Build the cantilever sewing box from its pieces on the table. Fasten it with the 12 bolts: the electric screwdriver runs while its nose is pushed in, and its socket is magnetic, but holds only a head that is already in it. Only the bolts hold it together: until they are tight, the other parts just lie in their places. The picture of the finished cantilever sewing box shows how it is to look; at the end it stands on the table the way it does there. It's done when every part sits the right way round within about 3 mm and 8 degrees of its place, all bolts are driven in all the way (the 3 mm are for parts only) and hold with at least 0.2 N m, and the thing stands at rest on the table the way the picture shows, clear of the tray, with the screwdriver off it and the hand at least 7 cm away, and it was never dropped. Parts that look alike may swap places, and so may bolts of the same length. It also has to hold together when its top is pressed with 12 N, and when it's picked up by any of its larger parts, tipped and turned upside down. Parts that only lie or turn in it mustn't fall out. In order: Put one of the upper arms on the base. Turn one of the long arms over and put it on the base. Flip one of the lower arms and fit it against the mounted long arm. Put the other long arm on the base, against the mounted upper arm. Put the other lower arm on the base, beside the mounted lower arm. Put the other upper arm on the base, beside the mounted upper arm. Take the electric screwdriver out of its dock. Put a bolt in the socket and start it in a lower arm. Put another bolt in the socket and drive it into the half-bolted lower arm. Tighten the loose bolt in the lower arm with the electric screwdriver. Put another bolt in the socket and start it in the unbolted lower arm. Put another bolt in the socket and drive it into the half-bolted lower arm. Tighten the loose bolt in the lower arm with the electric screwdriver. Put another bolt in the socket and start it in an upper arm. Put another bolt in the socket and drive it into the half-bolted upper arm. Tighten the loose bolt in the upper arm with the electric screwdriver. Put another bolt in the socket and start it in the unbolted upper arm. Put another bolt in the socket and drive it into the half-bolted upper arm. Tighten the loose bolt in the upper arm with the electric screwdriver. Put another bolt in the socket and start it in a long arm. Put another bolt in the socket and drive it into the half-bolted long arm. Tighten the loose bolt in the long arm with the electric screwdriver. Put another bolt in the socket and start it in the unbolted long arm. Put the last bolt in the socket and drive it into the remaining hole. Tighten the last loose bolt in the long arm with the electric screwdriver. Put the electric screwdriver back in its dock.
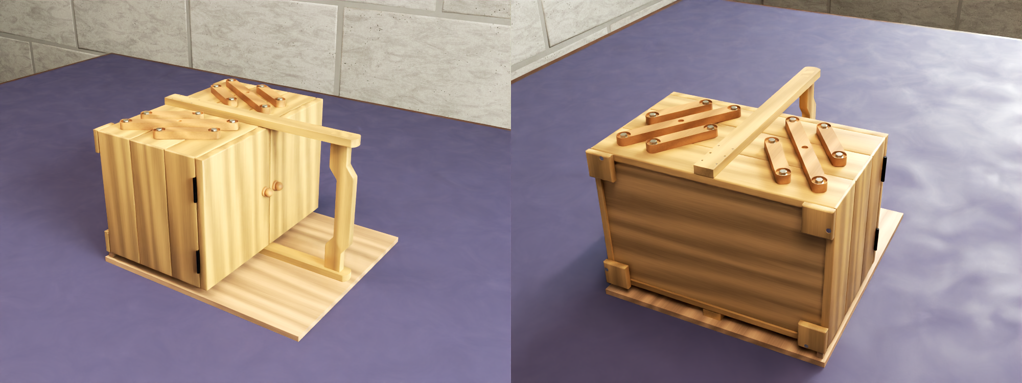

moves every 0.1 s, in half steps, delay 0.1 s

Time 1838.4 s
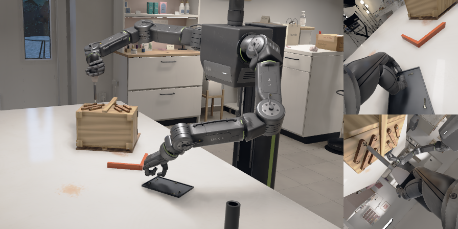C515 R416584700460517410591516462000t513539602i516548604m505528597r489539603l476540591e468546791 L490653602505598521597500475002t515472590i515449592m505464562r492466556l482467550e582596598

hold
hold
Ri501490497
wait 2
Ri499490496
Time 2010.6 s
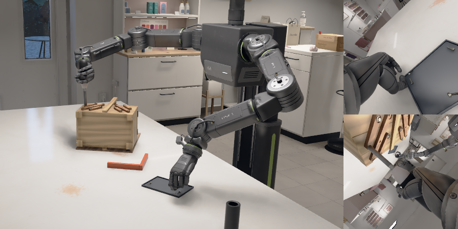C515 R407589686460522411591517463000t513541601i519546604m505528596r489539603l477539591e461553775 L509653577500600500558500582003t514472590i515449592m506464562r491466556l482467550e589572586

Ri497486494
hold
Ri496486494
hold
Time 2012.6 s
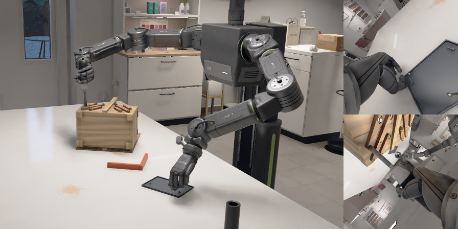C515 R407589686460522411591517463000t513540602i517547604m504528597r489539603l476540591e461553775 L509653577500600500558500582003t514472590i515449592m506464562r491466556l482467550e589572586

R500494503i500485494
hold
hold
Ri500486494m501498499
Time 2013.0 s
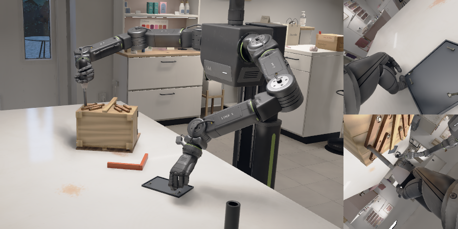C515 R407588686460522411591517463000t513540602i517547604m504528597r489539603l476540591e461553775 L509653577500600500558500582003t514472590i515449592m506464562r491466556l482467550e589572586

hold
Rm500498498
Ri498486494m500498498
Rt499515493
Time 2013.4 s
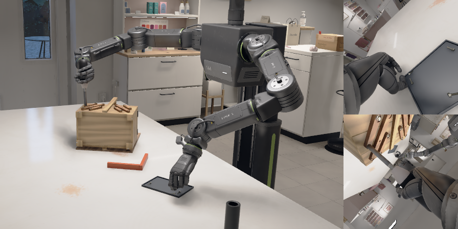C515 R407588686460521411591516463000t514540602i519546604m505527597r489539603l476540591e461553775 L509653577500600500558500582003t514472590i515449592m506464562r491466556l482467550e589572586

R501496501t499513495i498488495m500499500l499498500
R501494501t499512495
R501490501t499511496i498489496
R501488501m500499499
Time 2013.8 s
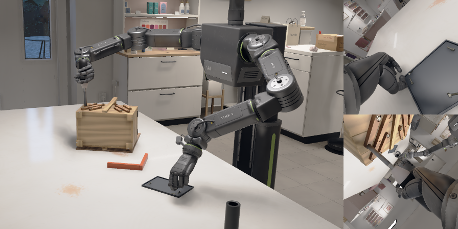C515 R407588686460521411591516463000t514540602i519547604m505528597r489539603l476540591e461553776 L509653577500600500558500582003t514472590i515449592m506464562r491466556l482467550e589572586

hold
Ri499489496l500498499
R504496502t499511495i499490496
Rm501500500
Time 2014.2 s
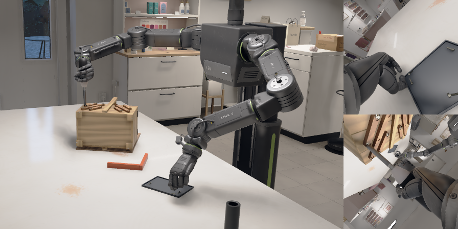C515 R407587686460521411591517463000t513539602i517547604m505528597r489539603l477540591e461552776 L509653577500600500558500582003t514472590i515449592m506464562r491466556l482467550e589572586

Rt499510496
Rm500499500l499499500
Rm500498499
hold
Ri500490497m500499499
hold
R503494500
R503488503
R505482506
R511478514500500500500
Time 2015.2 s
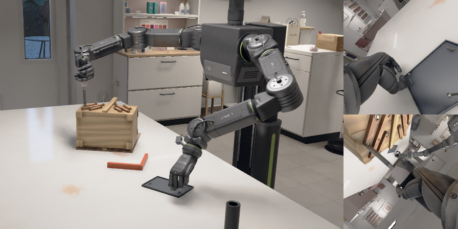C515 R407586686460521411591517463000t514539602i516548605m505527597r489539603l476540591e461552776 L509653577500600500558500582003t514472590i515449592m506464562r491466556l482467550e589572586

R523480528
R534484545497500500500
R542492556
R542498556497500500500
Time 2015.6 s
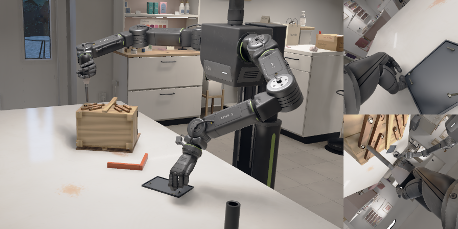C515 R411584691460520411591517462000t514539602i516548605m505527597r489539603l476540591e465551784 L509653577500600500558500582003t514472590i515449592m506464562r491466556l482467550e589572586

R536502546
R523502530
R512500516500498500500m500500501
Ri500489496m500500501
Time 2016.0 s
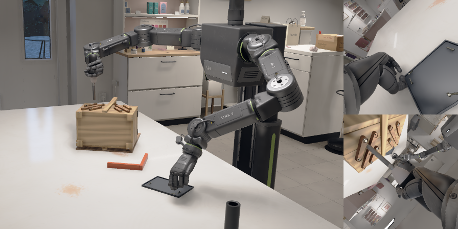C515 R416584698459519411591516462000t514539602i516548605m505527597r489539603l476540591e468551791 L509653577500600500558500582003t514472590i515449592m506464562r491466556l482467550e589572586

Rm500500499l500498499
R504498502m500499499
hold
hold
Rl499499500
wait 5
Ri501489496
hold
hold
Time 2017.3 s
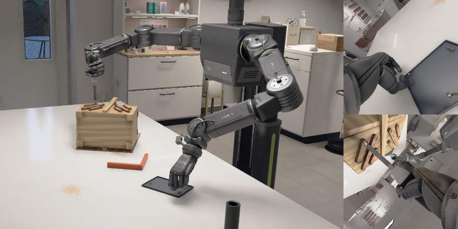C515 R416584698460519410591516463000t514539602i517547604m505528597r489539603l476540591e468551791 L509653577500600500558500582003t514472590i515449592m506464562r491466556l482467550e589572586

Rt498510496
hold
hold
hold
hold
hold
hold
hold
hold
Rl500499500
hold
hold
hold
Rl501498499
hold
hold
hold
Rt499510496
Ri499489495
hold
hold
Ri499490496
Rl500499500
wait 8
Ri501491497
R504500499
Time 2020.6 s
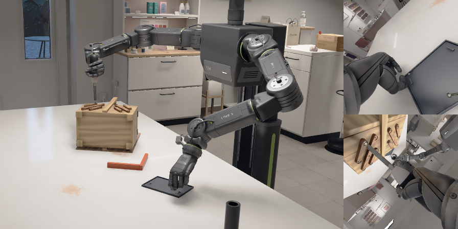C515 R416584698460519410591516463000t514539602i517547604m505528597r489539603l476540591e468551791 L509653577500600500558500582003t514472590i515449592m506464562r491466556l482467550e589572586

R507504499i500490496
R507508499t498510496
R506508500
R504508499e496498493
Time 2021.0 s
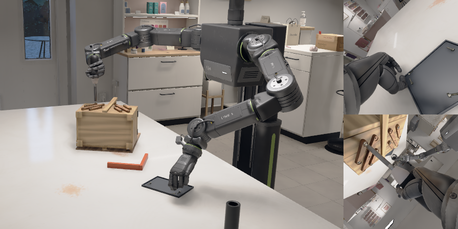C515 R416586698460519410591516463000t513539602i517547604m505528597r489539603l476540591e468552791 L509653577500600500558500582003t514472590i515449592m506464562r491466556l482467550e589572586

R503506500
R503506500
R501506501
R503504500m500499499
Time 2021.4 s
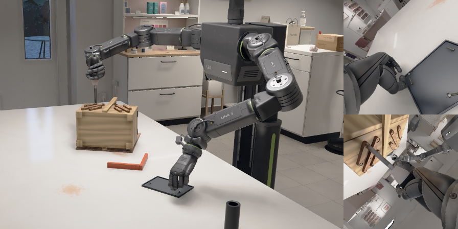C515 R416587698460519410591516463000t513539602i517547604m505528597r489539603l476540591e468551790 L509653577500600500558500582003t514472590i515449592m506464562r491466556l482467550e589572586

R504504502
hold
hold
R501502501
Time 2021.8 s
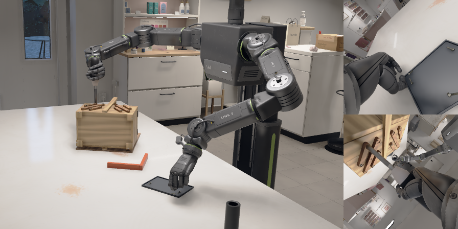C515 R417588698460519410591517463000t513539602i517547604m505527597r489539603l476540591e468552790 L509653577500600500558500582003t514472590i515449592m506464562r491466556l482467550e589572586

hold
hold
hold
Rt500515494i500488496
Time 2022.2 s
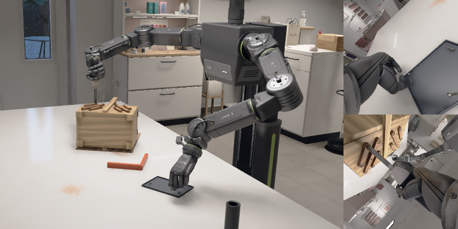C515 R417588698460519410591517463000t513539602i517547604m505527597r489539603l476540591e468552790 L509653577500600500558500582003t514472590i515449592m506464562r491466556l482467550e589572586

Rt500518492i500487495m500498499l501498499
R501502501i499486494m500498498
R501506501i499485493
R501508501
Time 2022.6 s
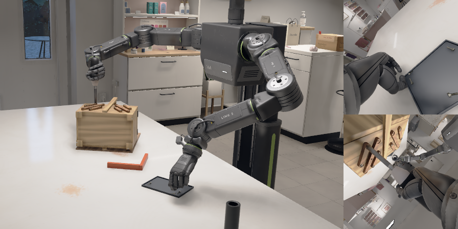C515 R416588698460519410591517463000t513540602i516547604m505527596r489539603l476539590e468552790 L509653577500600500558500582003t514472590i515449592m506464562r491466556l482467550e589572586

Ri501486494l500499500
Ri498486494
hold
R501504501l501498499
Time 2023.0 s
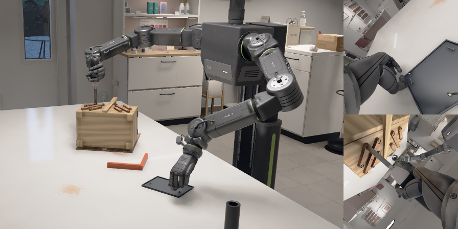C515 R417588698460519410591516463000t514540601i523545603m505527596r489539603l477540591e468552790 L509653577500600500558500582003t514472590i515449592m506464562r491466556l482467550e589572586

Rt500517492i493485493l501498499
Rl501498499
hold
R500504503t501516493i496486494
